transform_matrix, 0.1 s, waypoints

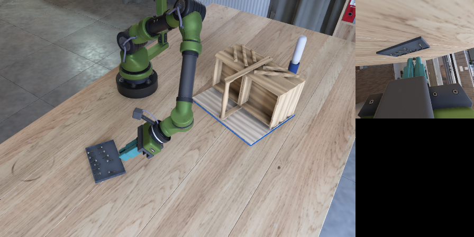R 246 -339 824, -60 -52 -61, 65 -76 1, 6. Camera 708 -728 1533, -41 59 -69, 82 57 1
matrix: 0.469 0.647 -0.600 0.246 0.389 -0.762 -0.518 -0.339 -0.793 0.009 -0.609 0.824; gripper: 0.006

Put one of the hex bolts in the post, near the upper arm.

matrix: 0.594 0.567 -0.571 0.302 0.406 -0.824 -0.396 -0.299 -0.695 0.003 -0.719 0.846; gripper: 0.000
